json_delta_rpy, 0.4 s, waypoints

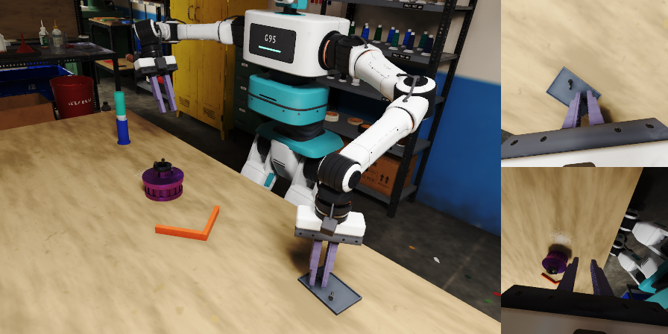R 419 -180 941, 0 45 -89, -100 1 0, 30. L 484 536 777, 0 0 -100, 64 -77 0, 14. Base. Camera 1010 854 1337, -61 -64 -46, -74 67 6

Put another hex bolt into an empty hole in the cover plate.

{"right": {"position": {"x": -0.2, "y": 0.2, "z": 0.0}}, "left": {"position": {"x": 0.5, "y": 0.4, "z": 0.0}, "rotation": {"roll": 0.0, "pitch": -0.1, "yaw": 0.0}, "grip": 0.04}, "base": {"forward": 0.1, "left": 0.1, "turn_left": 0.0}}
